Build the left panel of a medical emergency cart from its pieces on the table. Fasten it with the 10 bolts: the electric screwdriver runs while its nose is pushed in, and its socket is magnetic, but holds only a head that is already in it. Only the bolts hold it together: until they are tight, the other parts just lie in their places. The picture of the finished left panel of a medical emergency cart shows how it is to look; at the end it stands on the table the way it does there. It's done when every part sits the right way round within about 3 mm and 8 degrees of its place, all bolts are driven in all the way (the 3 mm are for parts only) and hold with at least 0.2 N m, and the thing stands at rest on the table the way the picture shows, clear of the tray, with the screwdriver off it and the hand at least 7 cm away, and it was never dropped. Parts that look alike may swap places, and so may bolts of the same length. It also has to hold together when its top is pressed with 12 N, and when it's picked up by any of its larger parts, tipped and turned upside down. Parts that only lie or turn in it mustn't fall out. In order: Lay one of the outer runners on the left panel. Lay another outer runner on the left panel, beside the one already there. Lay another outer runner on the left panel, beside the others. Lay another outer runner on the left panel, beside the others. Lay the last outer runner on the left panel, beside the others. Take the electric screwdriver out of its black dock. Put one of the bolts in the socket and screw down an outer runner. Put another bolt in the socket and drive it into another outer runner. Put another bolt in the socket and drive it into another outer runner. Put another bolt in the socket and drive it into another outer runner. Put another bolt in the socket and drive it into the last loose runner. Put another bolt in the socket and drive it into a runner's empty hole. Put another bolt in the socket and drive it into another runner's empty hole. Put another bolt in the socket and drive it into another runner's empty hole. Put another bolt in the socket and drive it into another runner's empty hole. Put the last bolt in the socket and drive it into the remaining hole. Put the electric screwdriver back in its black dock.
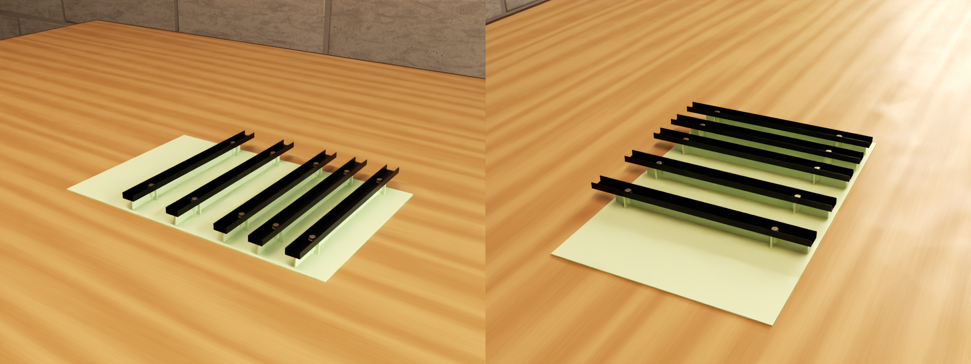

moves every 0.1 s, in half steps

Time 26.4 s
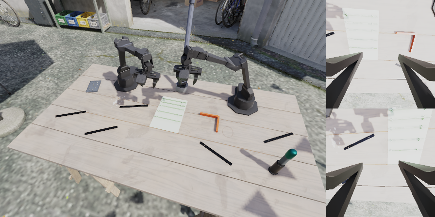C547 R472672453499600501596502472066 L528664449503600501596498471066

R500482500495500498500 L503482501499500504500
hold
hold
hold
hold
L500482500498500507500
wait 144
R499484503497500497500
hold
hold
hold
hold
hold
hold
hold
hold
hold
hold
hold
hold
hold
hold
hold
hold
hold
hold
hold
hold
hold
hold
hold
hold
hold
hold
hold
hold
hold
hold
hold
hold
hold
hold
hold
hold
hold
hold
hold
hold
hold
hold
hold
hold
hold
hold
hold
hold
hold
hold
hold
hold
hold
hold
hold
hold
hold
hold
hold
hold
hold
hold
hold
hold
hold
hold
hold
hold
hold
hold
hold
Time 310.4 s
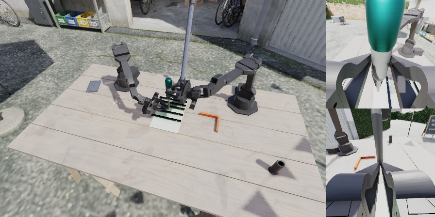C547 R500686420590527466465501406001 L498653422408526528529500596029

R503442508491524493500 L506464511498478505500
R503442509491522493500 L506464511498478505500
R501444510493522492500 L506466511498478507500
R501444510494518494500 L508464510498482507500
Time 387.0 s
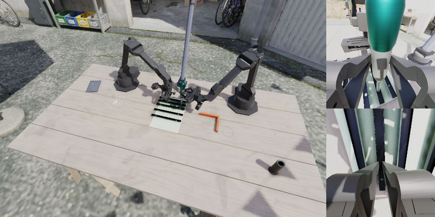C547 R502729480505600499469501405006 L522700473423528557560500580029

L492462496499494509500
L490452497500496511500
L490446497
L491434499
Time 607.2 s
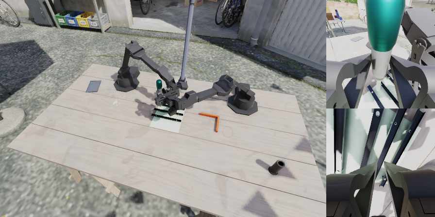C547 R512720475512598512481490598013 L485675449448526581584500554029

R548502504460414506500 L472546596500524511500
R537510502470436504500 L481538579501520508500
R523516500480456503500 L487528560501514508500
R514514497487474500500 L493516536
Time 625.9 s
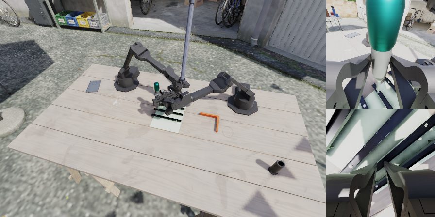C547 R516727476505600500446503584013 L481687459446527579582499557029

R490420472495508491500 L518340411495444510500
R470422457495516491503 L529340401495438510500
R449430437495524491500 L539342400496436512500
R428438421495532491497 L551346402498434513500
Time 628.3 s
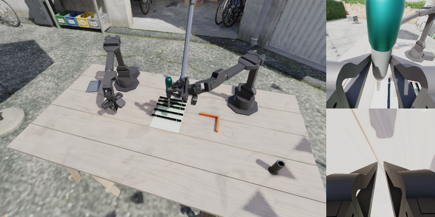C547 R410716445502600495565502576011 L498653423405527514514500599029

R368484554494552500500
R369486560494554500500
R370486564494556500500
R371488568494558502500
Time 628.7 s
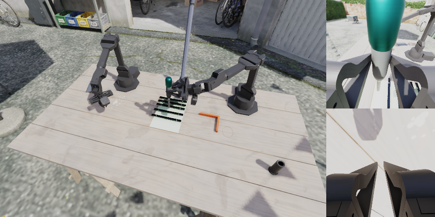C547 R389716455501600495584502554011 L498653423405527514514500599029

R374490569494560502500
R375490573496560501500
R378490576496560501500
R380490582496560501500
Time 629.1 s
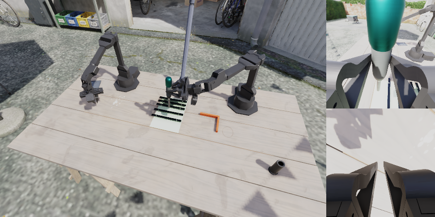C547 R369717467499600495597502524011 L498653423405527514514500599029

R384490587494560502500
R390490593495560504500
R398490601495560504500
R406490609497560503500
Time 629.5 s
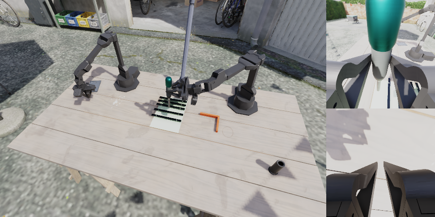C547 R351718481498600495600502491011 L498653423405527514514500599029

R414492617497562503500
R420494623497562503500
R432496627498562505500
R442496630498562505500
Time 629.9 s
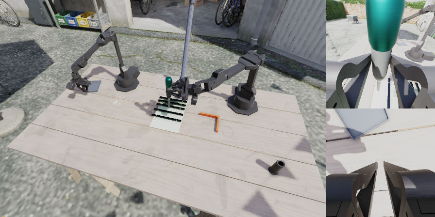C547 R339719501497600496591501459011 L498653423405527514514500599029

R450494632498562505500
R460494635497562503500
R470500640499562503500
R480506638498560501500
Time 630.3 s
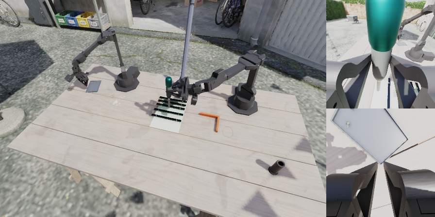C547 R332721522496600497572501431011 L498653423405527514514500599029

R489510627499556503500
R494514610499548503500
R498520581501538502500
R500522555501526502500
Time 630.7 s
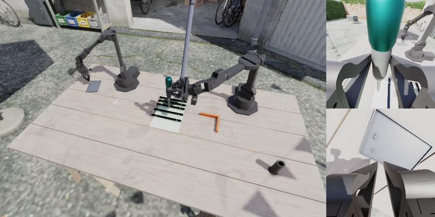C547 R331723541495600498550501413011 L498653423405527514514500599029

R500522530
R499518515
hold
hold
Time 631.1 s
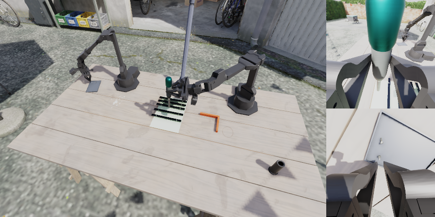C547 R331727544495600498545501411011 L498653423405527514514500599029

hold
hold
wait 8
R500502506
R503506508
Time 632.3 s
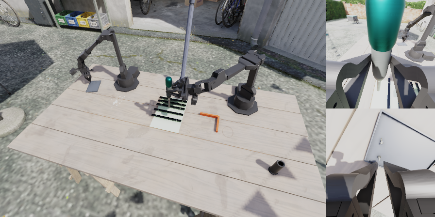C547 R331727544495600499545501411011 L498653423405527514514500599029

R508512510500500500500
R513516514
R513520514
R510522511
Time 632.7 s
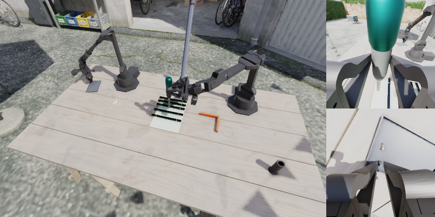C547 R333730546496600499545501411011 L498653423405527514514500599029

R505522507
R501516504
R499510504
hold
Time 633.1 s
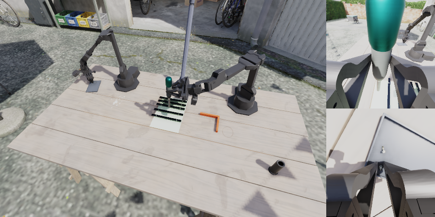C547 R334733546496600499545501411011 L498653423405527514514500599029

hold
hold
R501500502501500502497
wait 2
R501498502501500502497
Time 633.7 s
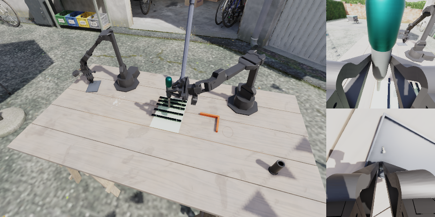C547 R334733547495600499545501411007 L498653423405527514514500599029

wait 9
R499494503
R496490501501500504500
R496486501
R497484503
R499480503
R501478502
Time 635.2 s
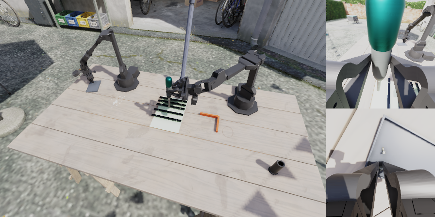C547 R334732547496600499546501411006 L498652423405527514514500599029

R505484502499500504500
R507496502501500502500
R508502504
R501502504
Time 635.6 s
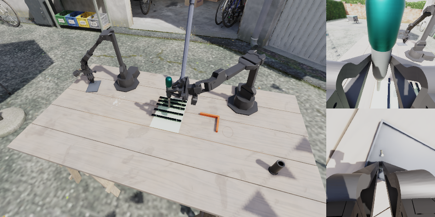C547 R335733547496600499546501411006 L498652423405527514514500599029

R499500504
hold
hold
R499498504
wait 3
R499498504500500500504
hold
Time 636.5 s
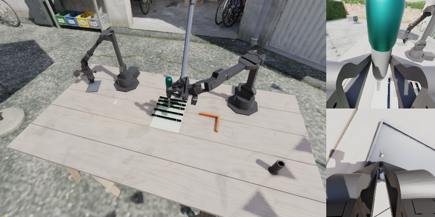C547 R335733547495600499546501411008 L498652423405527514514500599029

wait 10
R494492502499500503500
R488484502500500506500
R485478501501500508500
R484472501
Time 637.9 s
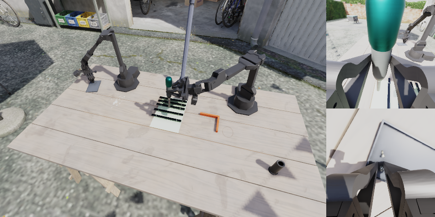C547 R335733547495600499546501411010 L499652423405527514514500599029

R480464498
R475454494
R470450492
R467448490499500509500
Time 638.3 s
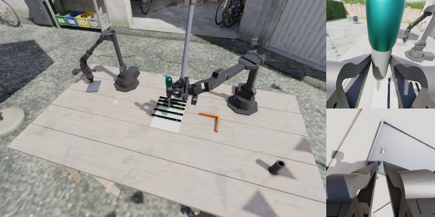C547 R334729546495600499546501411010 L499652423405527514514500599029

R471456491
L510446505
hold
hold
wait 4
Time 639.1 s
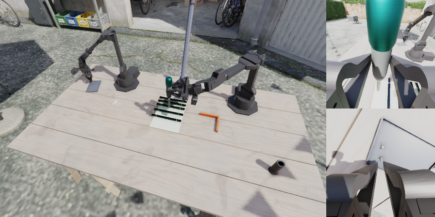C547 R333727546495600498545501411010 L499652423405527513514500599029

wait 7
R484480497500502506500
R493488498499500504500
R497498497501500502500
R497504497500502500500
R496512495500506500500
R498520494500510500500
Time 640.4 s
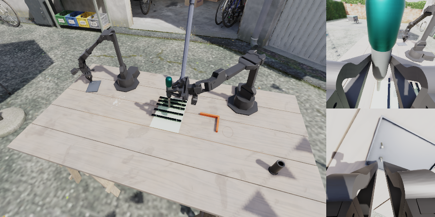C547 R333728546495600498543501410010 L499652423405527513514500599029

R496524495
R498524494500506500500
R499522496
R499516496
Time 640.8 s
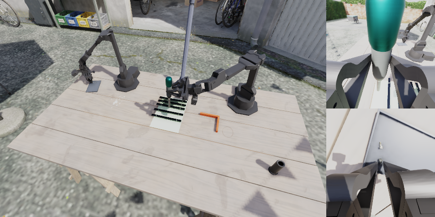C547 R332732545496600498540500409010 L499652423405527513514500599029

R499512498
hold
hold
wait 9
R499502498499500503490
